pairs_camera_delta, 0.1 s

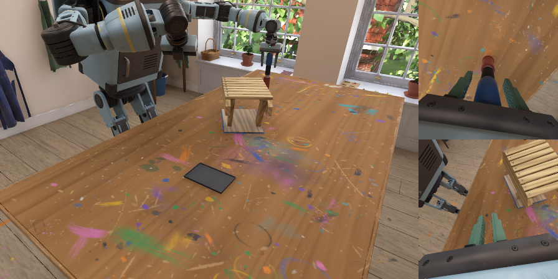R -92 -270 953, 5 37 93, 99 6 -8, 15. L 344 -433 1549, -2 88 48, -94 -18 30, 64. Base. Camera 563, 2 -86 -50

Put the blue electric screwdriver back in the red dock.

R: position x=+0 y=+0 z=+0 | L: position x=+1 y=-10 z=-6 | base forward=+0 left=+0 turn_left=+0.0
